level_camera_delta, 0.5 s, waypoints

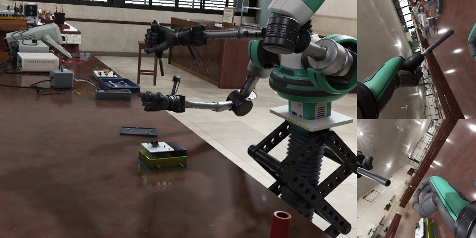R -78 359 1629, -5 -25 -97, -100 0 5, 0, tips 18 40 106, 19 53 108, 7 45 64, -10 42 57, -22 41 52. L -119 186 1642, -91 36 -20, 27 17 -95, 0, tips 35 -64 103, 20 -40 66, 5 -39 67, -10 -34 61, -22 -33 59. Base. Camera 540, 2 26 97, 100 -8 0

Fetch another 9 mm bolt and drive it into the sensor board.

R500499501t500504498i501497499m500499500r500500500l500500500 L491497475472488510500t500500499i500493494m501494490r499493494l501493491 B500500500
